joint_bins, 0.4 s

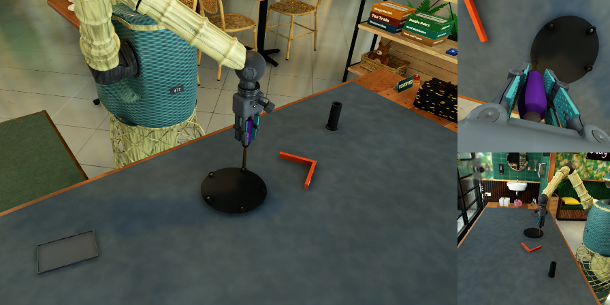R joints 146 14 38 107 -36 -57 -135, 666 -12 158, -1 2 -100, 8 -100 -2, 28. Torso joints 430. Camera 1401 -633 830, -63 48 -61, 58 81 3

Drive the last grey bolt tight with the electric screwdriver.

128 128 128 128 128 128 128 1 128
